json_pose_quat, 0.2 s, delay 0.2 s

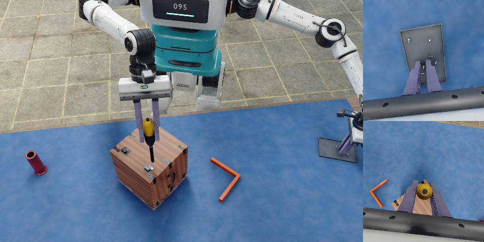R 665 6 378, 43 13 -89, 28 -96 0, 30. L 341 705 18, 0 -1 -100, -100 7 0, 13. Base. Camera 1166 181 1091, -62 -11 -78, -17 98 1
{"right": {"position": [0.665, 0.006, 0.378], "rotation": [0.032, -0.963, -0.138, -0.228], "gripper": 0.030}, "left": {"position": [0.341, 0.705, 0.018], "rotation": [0.003, 0.683, -0.731, 0.005], "gripper": 0.013}, "base": [0.000, 0.000, 0.000]}

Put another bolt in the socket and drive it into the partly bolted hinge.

{"right": {"position": [0.587, 0.002, 0.401], "rotation": [-0.003, -0.976, 0.009, -0.217], "gripper": 0.000}, "left": {"position": [0.341, 0.705, 0.014], "rotation": [0.002, 0.682, -0.732, 0.004]}}
